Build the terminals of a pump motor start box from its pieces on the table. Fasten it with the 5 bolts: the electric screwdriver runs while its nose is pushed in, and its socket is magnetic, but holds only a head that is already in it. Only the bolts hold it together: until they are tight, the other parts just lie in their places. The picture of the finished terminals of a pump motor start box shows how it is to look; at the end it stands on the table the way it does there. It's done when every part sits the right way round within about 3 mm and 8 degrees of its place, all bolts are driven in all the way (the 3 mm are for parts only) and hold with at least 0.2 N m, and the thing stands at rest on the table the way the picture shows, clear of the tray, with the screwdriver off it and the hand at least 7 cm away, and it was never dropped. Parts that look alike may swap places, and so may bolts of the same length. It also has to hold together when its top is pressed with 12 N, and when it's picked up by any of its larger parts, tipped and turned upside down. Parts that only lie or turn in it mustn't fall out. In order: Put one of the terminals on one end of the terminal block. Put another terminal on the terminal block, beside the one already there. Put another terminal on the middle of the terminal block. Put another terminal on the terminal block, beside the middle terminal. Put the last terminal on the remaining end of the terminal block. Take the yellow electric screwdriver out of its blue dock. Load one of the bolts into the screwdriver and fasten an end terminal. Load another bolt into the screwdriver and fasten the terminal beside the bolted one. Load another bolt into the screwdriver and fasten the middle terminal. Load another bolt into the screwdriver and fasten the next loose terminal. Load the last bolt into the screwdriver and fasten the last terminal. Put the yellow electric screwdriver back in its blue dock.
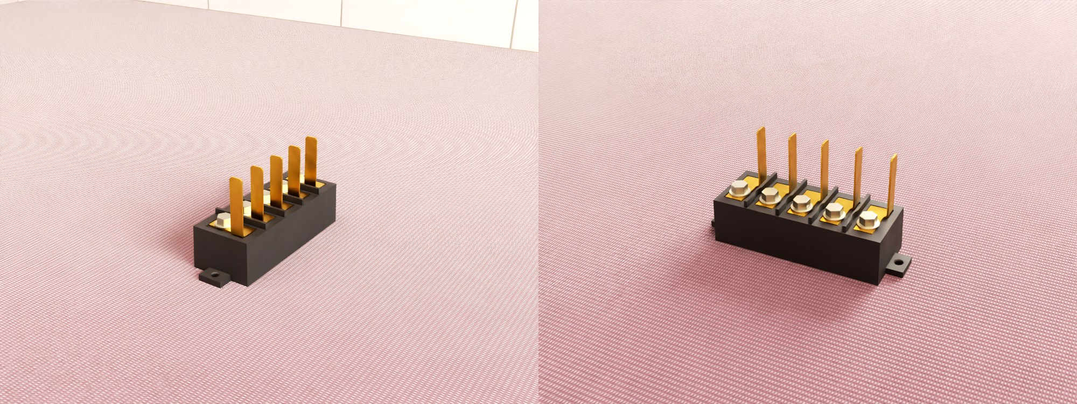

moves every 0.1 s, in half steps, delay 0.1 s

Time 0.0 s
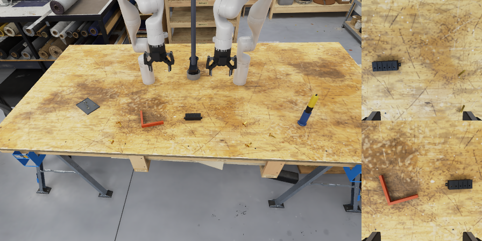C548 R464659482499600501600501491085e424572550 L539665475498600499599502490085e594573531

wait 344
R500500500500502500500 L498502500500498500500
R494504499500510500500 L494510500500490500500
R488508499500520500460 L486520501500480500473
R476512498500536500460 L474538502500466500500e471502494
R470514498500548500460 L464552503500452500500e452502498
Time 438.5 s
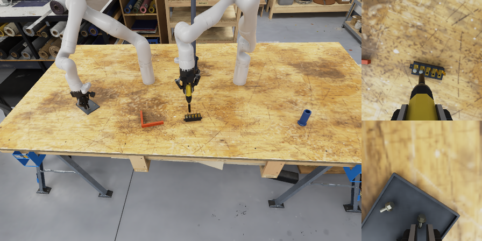C548 R332737510501600501480501402011e356599556 L499687475500600499596500528031e566589507

R498506502500524500500
R500506502500516500500
R502510500
R504510498
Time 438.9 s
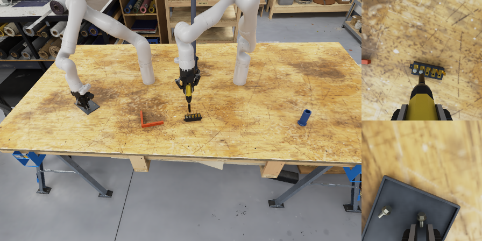C548 R332739511501600501465501406011e357599554 L499687475500600499596500528031e566589507

R504510500
R502506502500500500489
hold
hold
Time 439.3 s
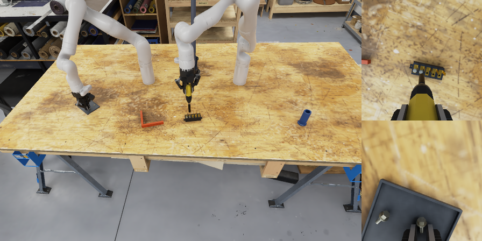C548 R332740510501600501465501406006e356600554 L499687475500600499596500528031e566589507

R500502500
hold
hold
hold
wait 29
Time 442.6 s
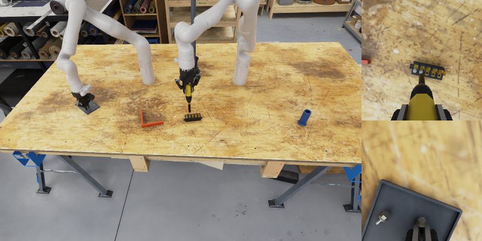C548 R332740510502600501465501406004e356600554 L499687475500600499596500528031e566589507

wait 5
R500496500 L498494500
R500490500 L496488498500504500500
R504476500 L490480499500512502500
R512464497500500498500 L482472501500524502500
R531458491499498492500 L472468502500536500500
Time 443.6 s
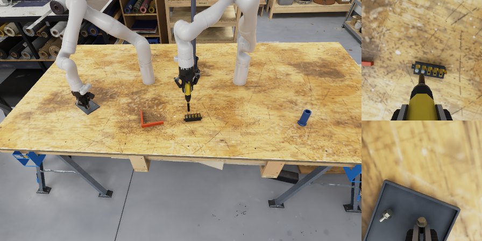C548 R334736510502600501465501406004e358597555 L497684475499600499598501519031e565589507

R553460486501494484500 L458466503500548500500
R577464480502492478500 L456470504500552500500
R594466476502492474500 L458474503500550502500
R604472475502492472500 L468482501500538502500
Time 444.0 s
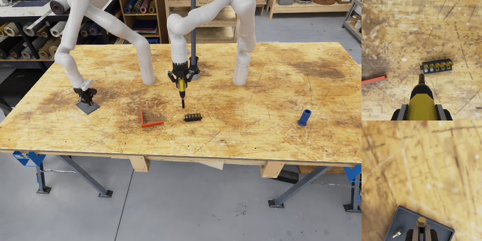C548 R348728506515599502470506405004e360595557 L488677475499600500599501484031e560592505

R608478475502490470500 L478488500500526502500
R610482475499490468500 L488494499500514500500
R612484475499490468500
R612484473499492468500
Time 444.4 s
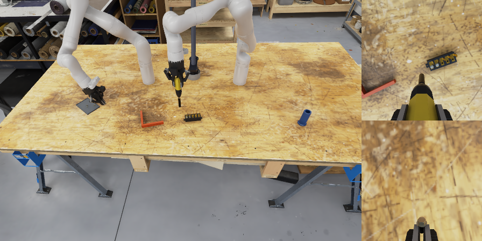C548 R370723501535594504478512403004e359597556 L485676475498600500596502472031e558594503

R612486471499492468500
R610488473497492468500
R610488473497492468500
R612490473497492468500
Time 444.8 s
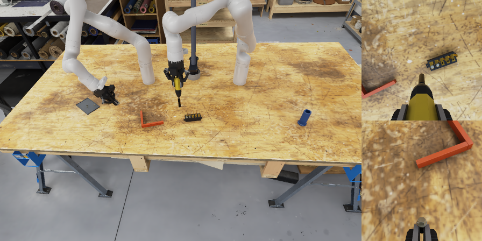C548 R396720495557582506488515402004e354602552 L485676475498600500596502472031e558594504

R610492471495492468500
R608494473495492468500
R608496475495492468500
R610498477496494470500
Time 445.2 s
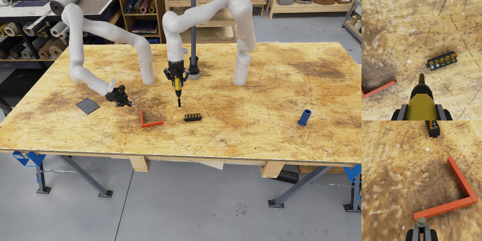C548 R416719490571570507497514401004e349612544 L485676475498600500596502472031e558594504

R610500475494496470500
R612500475493496468500
R608502473493496468500
R606504473493496468500
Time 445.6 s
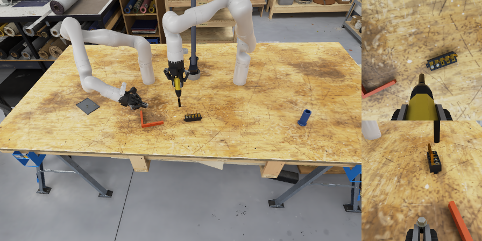C548 R439719484584553508503510401004e344628534 L485676475498600500596502472031e558594504

R606510471494496470500
R604516469494496470500
R604518471494498470500
R596518476494500472500
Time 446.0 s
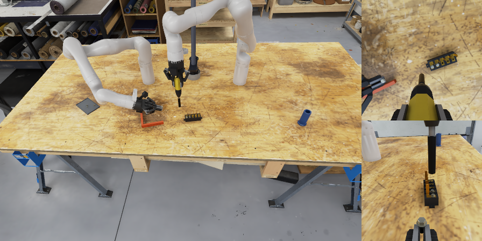C548 R461722478593534509508505400004e343650521 L485676475498600500596502472031e558594504

R589516485494500478500
R575514490495500486500
R564514495e525538464
R546512498
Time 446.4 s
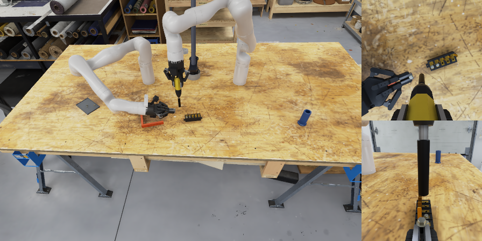C548 R477724476597524509509501400004e347666512 L485676475498600500596502472031e558594504

R530510500
R516508499
R506504501500500500500
hold
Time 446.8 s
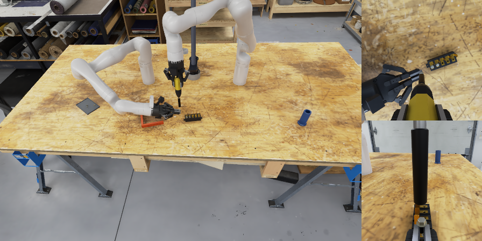C548 R482726476597524509509501400004e349668510 L485676475498600500596502472031e558594504

R498500500
hold
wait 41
L500500500
L500506500
